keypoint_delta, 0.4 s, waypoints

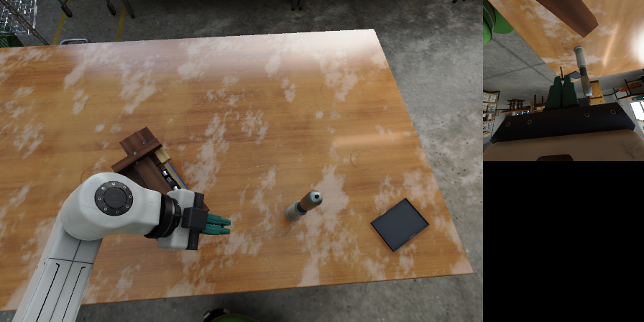R -40 470 45, 65 76 -5, 6 1 100, 6. Base. Head 20 68. Camera 703, 0 93 37, 100 0 0

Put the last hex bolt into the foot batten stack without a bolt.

R428514477555435558543436546
